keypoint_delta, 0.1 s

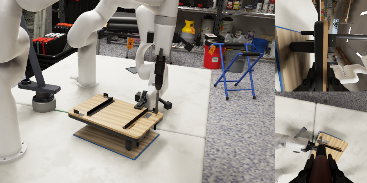R 97 329 977, -4 100 -6, -12 -7 -99, 33. L 36 526 1014, -39 4 -92, -2 -100 -4, 23. Camera 610, 2 40 91, 100 -5 0

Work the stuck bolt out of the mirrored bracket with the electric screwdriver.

R500502498497497472506503538 L500497498500527501499482500
